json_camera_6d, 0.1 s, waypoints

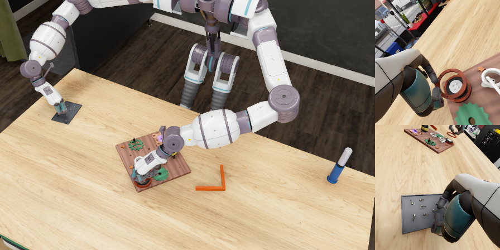R -648 -78 1911, 5 60 80, 64 60 -49, 3, tips 24 41 133, 27 75 135, 9 54 93. L -176 230 1587, -5 69 73, 87 -32 37, 2, tips 25 -43 133, 27 -75 135, 9 -56 79. Base. Camera 2149, 5 -69 -72
{"right": {"position": [-0.648, -0.078, 1.911], "rotation": [0.768, -0.537, 0.350, 0.638, 0.597, -0.486], "gripper": 0.003, "thumb": [0.024, 0.041, 0.133], "index": [0.027, 0.075, 0.135], "middle": [0.009, 0.054, 0.093]}, "left": {"position": [-0.176, 0.230, 1.587], "rotation": [-0.485, -0.652, 0.582, 0.873, -0.322, 0.367], "gripper": 0.002, "thumb": [0.025, -0.043, 0.133], "index": [0.027, -0.075, 0.135], "middle": [0.009, -0.056, 0.079]}, "base": [0.000, 0.000, 0.000]}

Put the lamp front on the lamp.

{"right": {"position": [-0.648, -0.078, 1.911], "rotation": [0.768, -0.535, 0.352, 0.638, 0.592, -0.492], "gripper": 0.003, "thumb": [0.024, 0.041, 0.133], "index": [0.026, 0.075, 0.135], "middle": [0.009, 0.054, 0.093]}, "left": {"position": [-0.177, 0.243, 1.601], "rotation": [-0.482, -0.650, 0.587, 0.874, -0.317, 0.368], "gripper": 0.001, "thumb": [0.025, -0.049, 0.130], "index": [0.029, -0.067, 0.131], "middle": [0.009, -0.056, 0.078]}, "base": [0.000, 0.000, -0.001]}
